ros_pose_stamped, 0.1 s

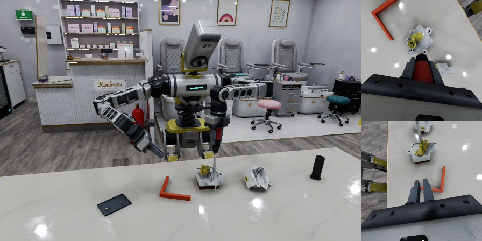R 439 -242 167, 1 70 -72, 100 0 1, 10. L 461 -3 222, 0 0 -100, -50 87 0, 33. Base. Camera 1327 -342 645, -92 19 -34, 20 98 1
right_pose: {position: {x: 0.4393, y: -0.2418, z: 0.1667}, orientation: {x: -0.656, y: -0.654, z: -0.268, w: 0.263}}
right_gripper: {position: 0.0099}
left_pose: {position: {x: 0.4615, y: -0.0026, z: 0.2217}, orientation: {x: -0.258, y: 0.966, z: -0.001, w: 0.001}}
left_gripper: {position: 0.0334}
base: {forward: 0.0000, left: 0.0000, turn_left: 0.000}

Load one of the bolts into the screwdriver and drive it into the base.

right_pose: {position: {x: 0.4393, y: -0.2419, z: 0.1666}, orientation: {x: -0.656, y: -0.654, z: -0.268, w: 0.263}}
left_pose: {position: {x: 0.4594, y: -0.0041, z: 0.2207}, orientation: {x: -0.258, y: 0.966, z: -0.004, w: -0.001}}
left_gripper: {position: 0.0236}
